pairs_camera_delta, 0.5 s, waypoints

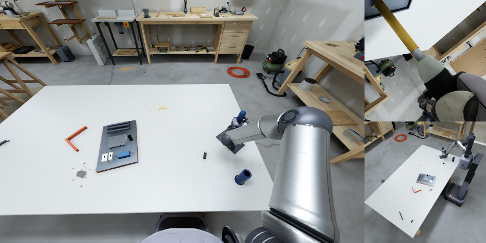R 352 8 694, 96 -14 24, -27 -60 75, 0, tips 13 55 98, 17 61 104, 4 32 102, -10 44 101. Base. Head 0 50. Camera 1434, 0 -65 -76

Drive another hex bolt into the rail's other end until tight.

position x=-14 y=-22 z=+19 rotation rx=-0.1 ry=-15.4 rz=-18.1 thumb thumb_x=+3 thumb_y=+17 thumb_z=-11 index index_x=+0 index_y=-7 index_z=-1 middle middle_x=+1 middle_y=-5 middle_z=-2 ring ring_x=+0 ring_y=+0 ring_z=+0 | base forward=+0 left=+0 turn_left=+0.0
